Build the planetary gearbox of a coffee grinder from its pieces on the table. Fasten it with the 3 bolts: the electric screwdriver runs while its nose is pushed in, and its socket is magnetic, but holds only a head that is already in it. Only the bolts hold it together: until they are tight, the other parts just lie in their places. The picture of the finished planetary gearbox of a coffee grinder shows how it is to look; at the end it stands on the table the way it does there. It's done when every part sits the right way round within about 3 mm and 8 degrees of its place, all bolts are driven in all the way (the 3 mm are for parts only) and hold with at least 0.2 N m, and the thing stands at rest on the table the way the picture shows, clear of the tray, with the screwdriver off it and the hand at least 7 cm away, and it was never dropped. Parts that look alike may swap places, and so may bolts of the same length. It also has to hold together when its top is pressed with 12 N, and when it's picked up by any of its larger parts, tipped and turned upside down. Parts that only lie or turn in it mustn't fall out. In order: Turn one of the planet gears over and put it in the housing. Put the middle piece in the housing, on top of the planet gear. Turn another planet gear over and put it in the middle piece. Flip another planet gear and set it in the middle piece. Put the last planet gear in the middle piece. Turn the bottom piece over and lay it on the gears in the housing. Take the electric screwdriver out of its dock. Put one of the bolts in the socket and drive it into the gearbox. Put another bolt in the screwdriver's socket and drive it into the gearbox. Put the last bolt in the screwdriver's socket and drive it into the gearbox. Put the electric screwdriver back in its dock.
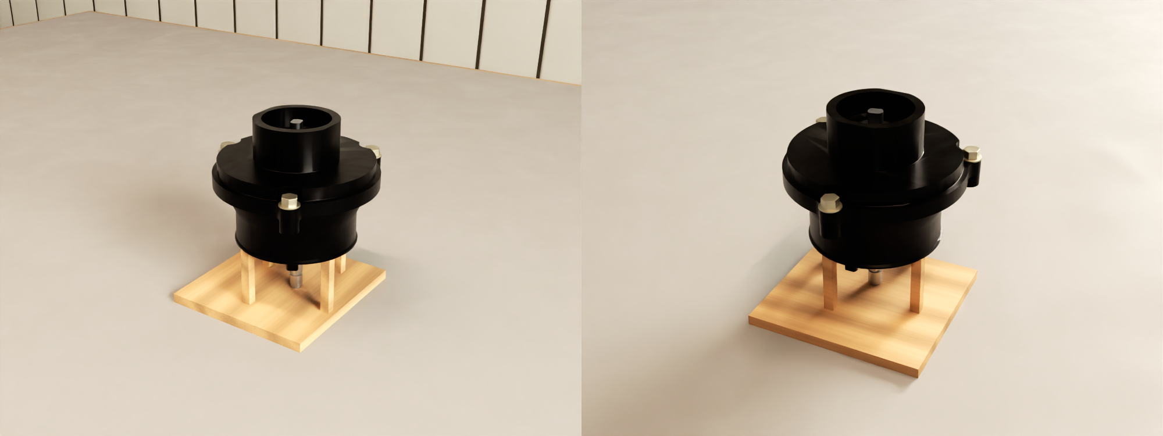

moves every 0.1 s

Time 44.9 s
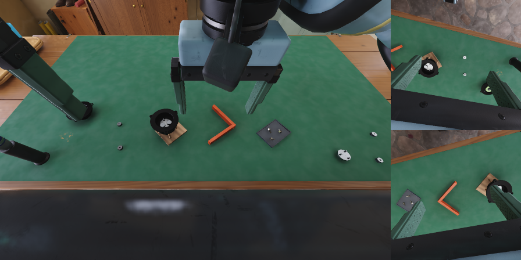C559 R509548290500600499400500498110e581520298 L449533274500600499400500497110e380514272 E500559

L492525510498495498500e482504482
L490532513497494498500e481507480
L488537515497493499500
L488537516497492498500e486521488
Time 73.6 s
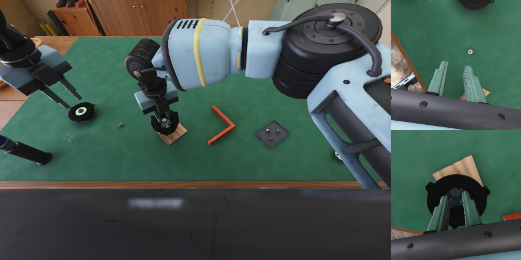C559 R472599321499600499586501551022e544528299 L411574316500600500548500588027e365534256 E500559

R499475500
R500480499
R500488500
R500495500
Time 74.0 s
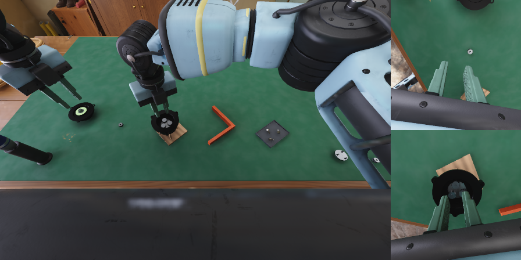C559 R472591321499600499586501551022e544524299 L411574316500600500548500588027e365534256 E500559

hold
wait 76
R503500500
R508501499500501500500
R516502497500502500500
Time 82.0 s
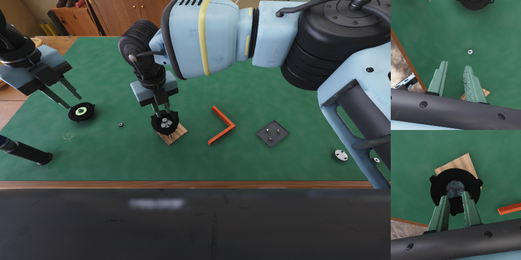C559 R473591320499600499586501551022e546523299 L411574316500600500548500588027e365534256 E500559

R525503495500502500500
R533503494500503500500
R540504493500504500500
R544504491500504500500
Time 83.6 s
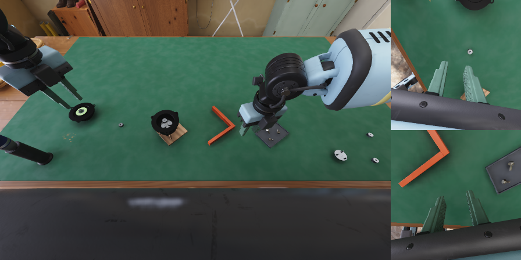C559 R547600308499600499596501528035e616521282 L411574316500600500548500588027e365534256 E500559

R544504492500504499500
R544503492500504499500
R544503491499504500500e530506465
R544504491500504500500 Le500499500
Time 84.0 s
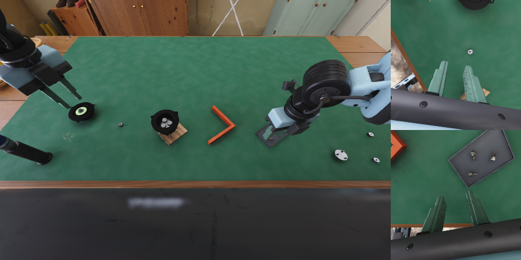C559 R567602305499600499598501522035e631525268 L411575316500600500548500588027e365534256 E500559

R544506491500504499500e524509462
R545507490499504499500 Le500504501
R544502493500505500500
R545505493500505500500e517518459
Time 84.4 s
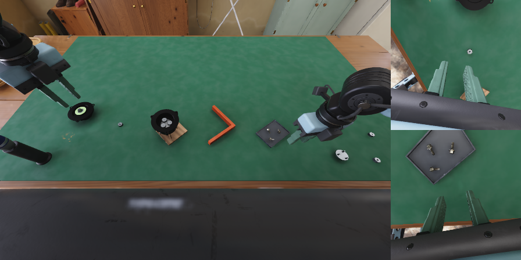C559 R586602301499600500599501515035e641528250 L411573316500600500548500588027e365533256 E500559

R546508491500504500500 Le500501500
R545505492500504499500e511517462
R544504492500504499500 Le500496499
R543507491499504499500
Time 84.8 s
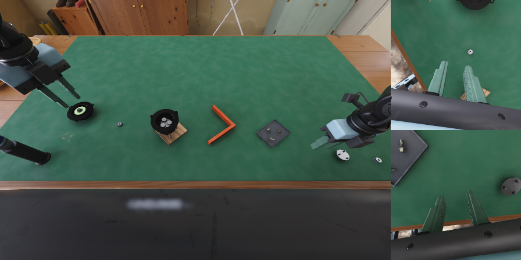C559 R606605297499600499600501509035e646535233 L411573316500600500548500588027e365534256 E500559

R544505494500504499500
R541507492500504500500
R535503494501504500500
R526502495500503499500
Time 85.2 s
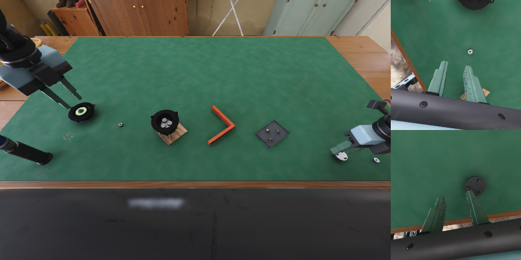C559 R624608295498600500600502503035e647540222 L411574316500600500548500588027e365534256 E500559

R517501496
R509500498500501500500
hold
R500500500
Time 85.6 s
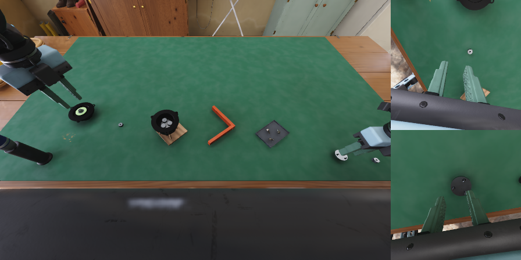C559 R629608294499600500600501501035e648541220 L411574316500600500548500588027e365534256 E500559

hold
hold
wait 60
R501501501500496500500
R502503501500492500500
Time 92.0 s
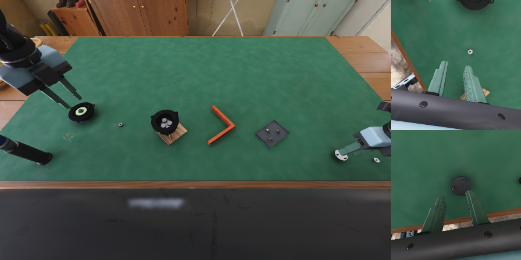C559 R629608294499600500600501504035e648541220 L411574316500600500548500588027e365534256 E500559

R503505502500484500500
R505508504500476500500
R505509504500476500500
R503508502500480500500
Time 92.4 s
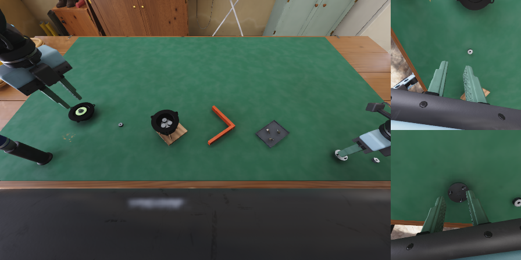C559 R630612296499600500594501533035e648540222 L411574316500600500548500588027e365534256 E500559

R502507501500487500500
R501505501
R501502500500499500500
hold
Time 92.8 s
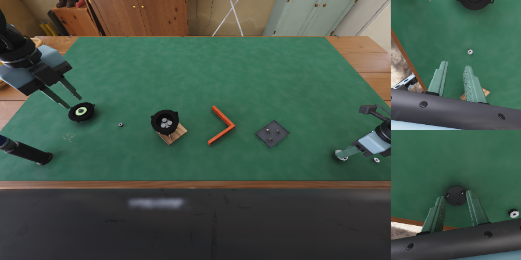C559 R631614296499600500590501544035e648540222 L411574316500600500548500588027e365534256 E500559

R500500500
hold
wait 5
R500502500
R500503500
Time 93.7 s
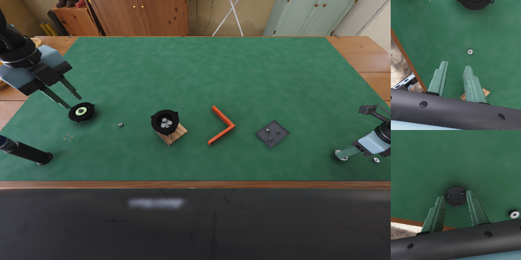C559 R631614296499600500590501544035e648540222 L411574316500600500548500588027e365534256 E500559

R501504500
R501504500
R500504500
R500504500
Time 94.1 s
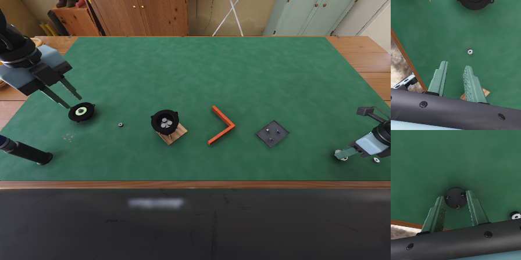C559 R631616296499600500590501544035e647540223 L411574316500600500548500588027e365534256 E500559

R500504500
R500504500
R500500500
hold
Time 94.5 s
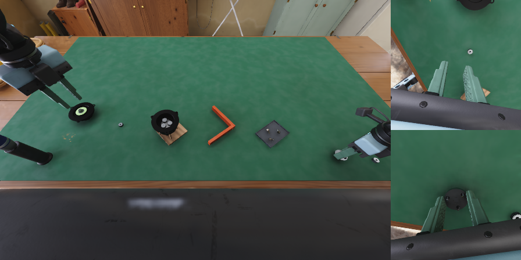C559 R631616296499600500590501544035e648540223 L411574316500600500548500588027e365534256 E500559

hold
hold
hold
hold
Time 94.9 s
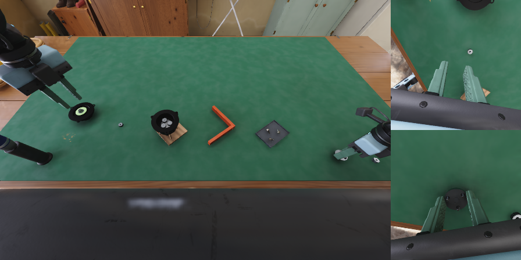C559 R631617296499600500590501544035e648540223 L411574316500600500548500588027e365534256 E500559

hold
hold
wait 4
R500501500500500500465
hold
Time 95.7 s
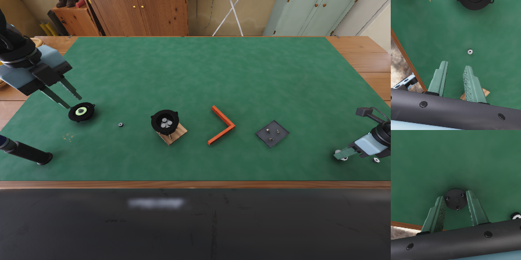C559 R631617296499600500590501544030e648540223 L411574316500600500548500588027e365534256 E500559

hold
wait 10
R500499500
R500495500
R499488500
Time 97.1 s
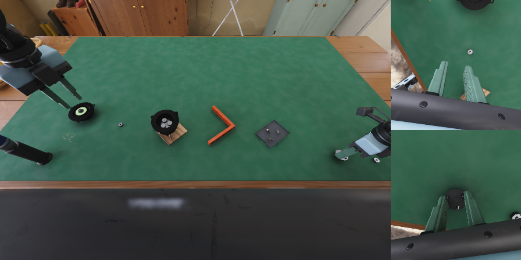C559 R631616296499600500590501544028e647540223 L411574316500600500548500588027e365534256 E500559

R497481500
R491476501
R484473503500499500500
R475473505
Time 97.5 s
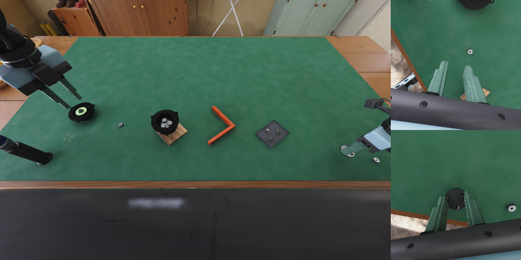C559 R627606296499600500589501545028e648539222 L411574316500600500548500588027e365534256 E500559

R466476507
R459480508
R456484508500499500500
R455487507
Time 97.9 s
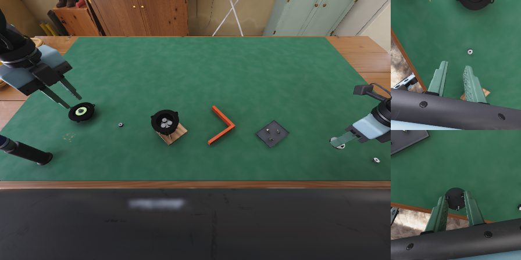C559 R610597299499600500589501545028e647535231 L411574316500600500548500588027e365534256 E500559

R454489507500499500500
R453491508e491484536
R452492508
R453493507499499501500e485483539
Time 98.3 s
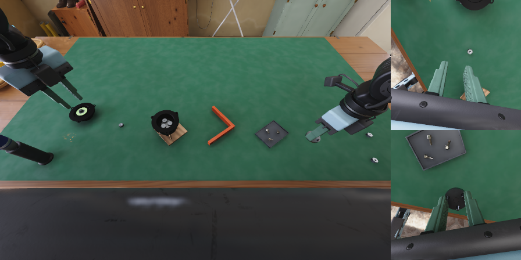C559 R589593302500600500589500546028e643530247 L411575316500600500548500588027e365534256 E500559

R454494508 Le500503501
R454494509e479485539
R454494507500499500500
R454492508
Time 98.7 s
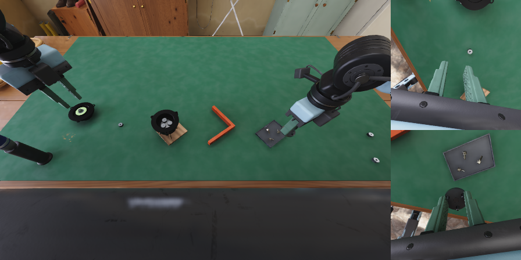C559 R569590305500600499588501547028e633523264 L411574316500600500548500588027e365533256 E500559

R453497506500499500500e470488536
R452496508
R452497508
R451496509500499501500
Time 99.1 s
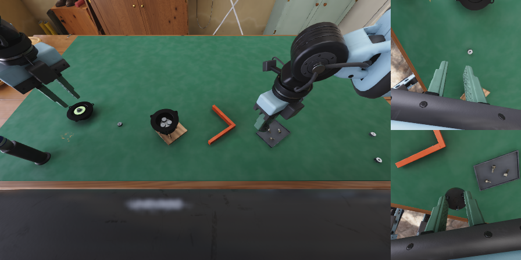C559 R548586308500600499588500548028e618516279 L411572316500600500548500588027e365533256 E500559

R451497507e460492529
R452498507
R453498507501499500500
R454500507
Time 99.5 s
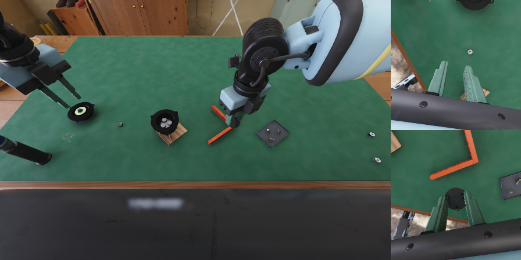C559 R527586310500600499587501549028e599515291 L411573316500600500548500588027e365533256 E500559

R453501508500499501500
R454501509e457500515
R454501509
R453502508501499500500
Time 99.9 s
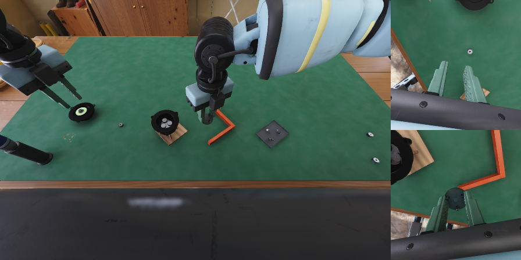C559 R506588314500600498587501550028e579516298 L411574316500600500548500588027e365533256 E500559

R452504507
R453504508
R455505508500499501500
R461505508
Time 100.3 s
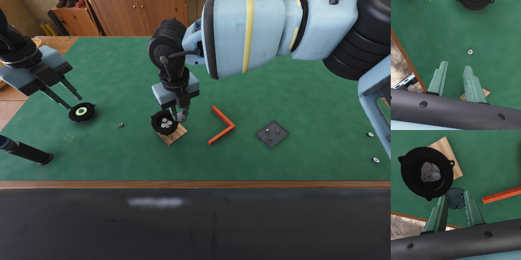C559 R485590317500600498586501551028e559520300 L411574316500600500548500588027e365533256 E500559

R468504507
R478503505
R486502503
R492501502
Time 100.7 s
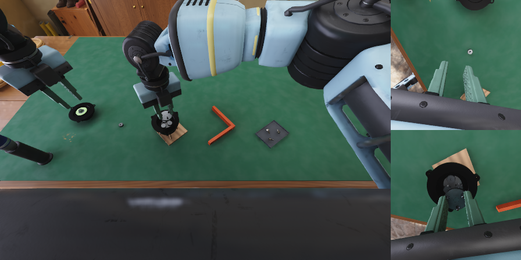C559 R474591319499600498586502551028e548523299 L411574316500600500548500588027e365533256 E500559

R495501502
R497500501
hold
hold
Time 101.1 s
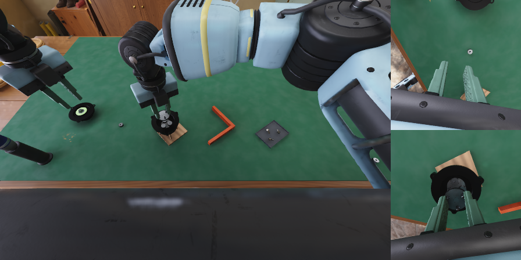C559 R473591319499600498586502552028e546524299 L411574316500600500548500588027e365533256 E500559

R500500500
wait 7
R500500500
R500501500
R500502500
R500504500
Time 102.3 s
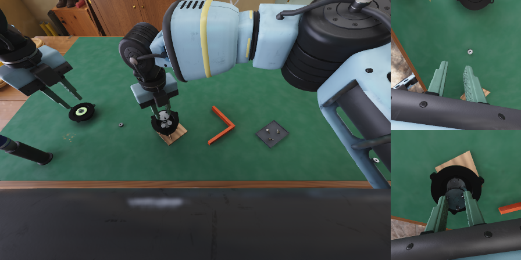C559 R473592319499600498586502551028e546524299 L411574316500600500548500588027e365533256 E500559

R500505499500499500500
R500505500
R500505500
R500505500
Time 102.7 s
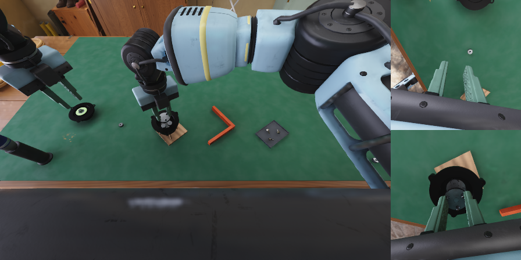C559 R473595319499600498585502552028e546525299 L411574316500600500548500588027e365533256 E500559

R500504500
R499504500
R499504500
R500504500
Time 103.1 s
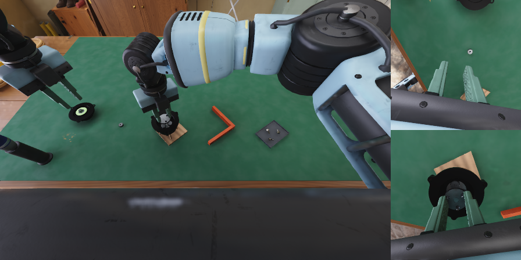C559 R473596319499600499585502552028e546527299 L411574316500600500548500588027e365533256 E500559

R500504500
R500504500
R500504500
R500504500
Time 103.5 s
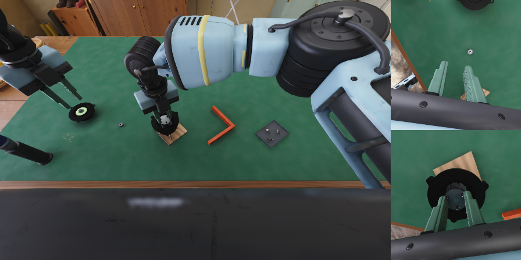C559 R473598319499600498585502552028e545528299 L411574316500600500548500588027e365533256 E500559

R500504500
R500504500
R500504500
R500504500
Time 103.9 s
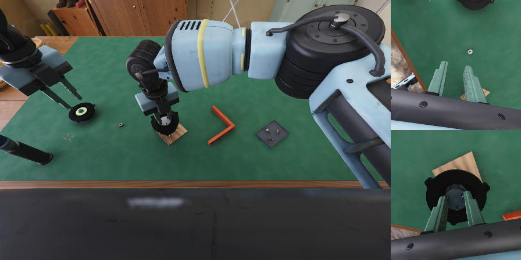C559 R473600319499600499585502552028e545529300 L411574316500600500548500588027e365533256 E500559

R500500500
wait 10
R500500499500499500500
R501501499501497500500
R501501500500496500500
